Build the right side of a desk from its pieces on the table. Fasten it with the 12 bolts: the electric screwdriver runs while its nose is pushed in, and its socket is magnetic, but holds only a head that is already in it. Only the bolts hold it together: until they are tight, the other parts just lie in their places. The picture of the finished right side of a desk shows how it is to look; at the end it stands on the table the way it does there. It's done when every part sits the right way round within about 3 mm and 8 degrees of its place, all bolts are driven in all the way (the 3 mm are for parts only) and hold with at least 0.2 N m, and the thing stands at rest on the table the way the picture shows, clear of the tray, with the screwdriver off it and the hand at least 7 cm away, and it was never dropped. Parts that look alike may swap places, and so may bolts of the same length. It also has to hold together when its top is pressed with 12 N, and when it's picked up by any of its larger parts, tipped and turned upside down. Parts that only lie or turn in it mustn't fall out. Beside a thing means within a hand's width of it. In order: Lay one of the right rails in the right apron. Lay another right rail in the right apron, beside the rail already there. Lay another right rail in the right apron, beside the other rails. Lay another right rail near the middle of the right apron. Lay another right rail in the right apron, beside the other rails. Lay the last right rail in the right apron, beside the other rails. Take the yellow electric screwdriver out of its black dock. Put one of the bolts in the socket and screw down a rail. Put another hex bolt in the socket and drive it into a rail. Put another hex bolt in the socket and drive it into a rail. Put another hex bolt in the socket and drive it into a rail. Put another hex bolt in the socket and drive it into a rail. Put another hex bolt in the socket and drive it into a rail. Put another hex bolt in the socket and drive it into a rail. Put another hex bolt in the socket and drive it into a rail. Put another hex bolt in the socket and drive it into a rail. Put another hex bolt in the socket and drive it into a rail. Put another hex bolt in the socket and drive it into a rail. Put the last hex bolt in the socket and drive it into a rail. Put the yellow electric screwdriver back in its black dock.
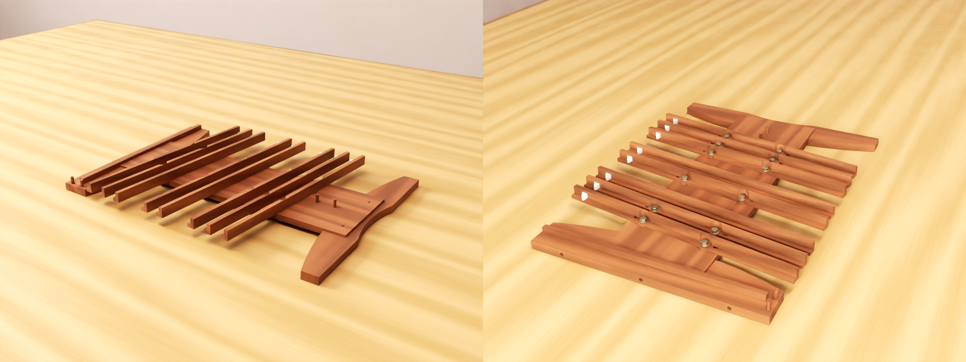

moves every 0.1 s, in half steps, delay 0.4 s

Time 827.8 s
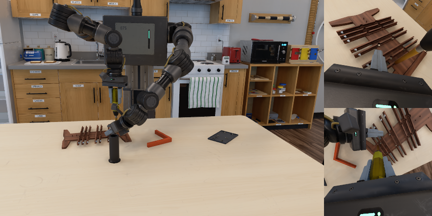C515 R448580562501600501402501520029e393484559 L438615550429558541550500587000e523531564

R500510500
R500498500
hold
hold
hold
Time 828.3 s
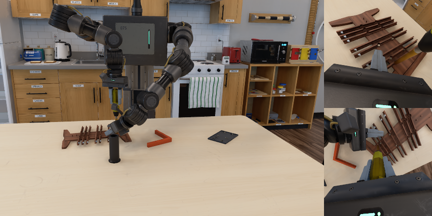C515 R448581562501600501402501520029e393485558 L438614551429558541550500587000e523531564

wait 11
R500504500 L500504500
R501506502 L500506500
R501508502 L500508500
R501508502 L500506500
R500508500 L500506500
